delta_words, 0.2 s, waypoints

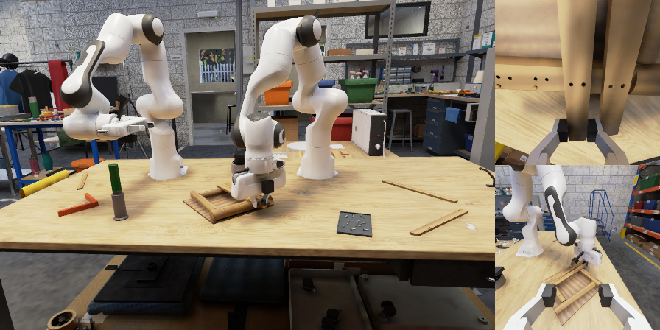R -348 141 1052, 99 0 -11, -11 0 -99, 50. L 27 388 954, 0 100 0, 80 0 60, 20. Camera 436, -1 26 96, 100 4 0

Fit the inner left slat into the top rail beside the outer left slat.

L down 1 tipaway 0 close 20
